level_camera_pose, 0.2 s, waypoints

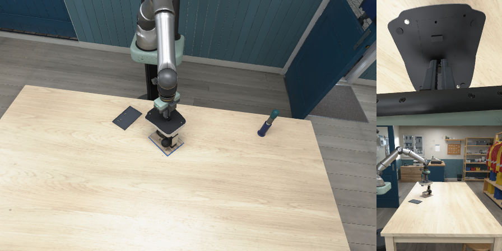R -25 798 610, 0 100 1, 71 0 70, 6. Base. Camera 1788, 8 82 57, 100 -9 0
R494699402500600501571500570006 B500500500

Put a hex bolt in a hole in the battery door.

R494700402500600501571500570000
